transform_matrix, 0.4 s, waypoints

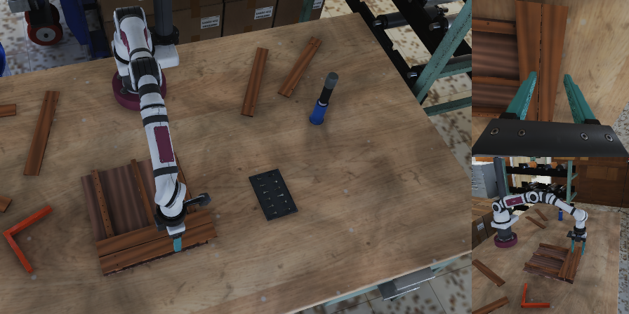R 555 -32 74, 0 0 -100, 100 3 0, 50. Camera 1003 -117 1210, -47 24 -85, 32 94 8
matrix: -0.031 1.000 0.004 0.555 1.000 0.031 0.002 -0.032 0.002 0.004 -1.000 0.074; gripper: 0.050

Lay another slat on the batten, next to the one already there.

matrix: 0.067 0.998 0.006 0.547 0.998 -0.067 0.002 -0.067 0.002 0.006 -1.000 0.100; gripper: 0.054
